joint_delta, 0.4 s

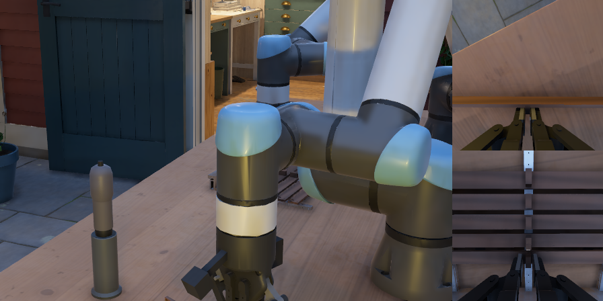R joints 37 26 107 132 90 44, 436 30 40, -2 1 -100, 13 99 0, 15. L joints -80 0 142 141 90 -14, 252 728 43, 0 0 -100, 91 -42 0, 7. Camera 13 1418 513, 35 -89 -29, -93 -37 1

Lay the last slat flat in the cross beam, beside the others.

L512436468399504613493
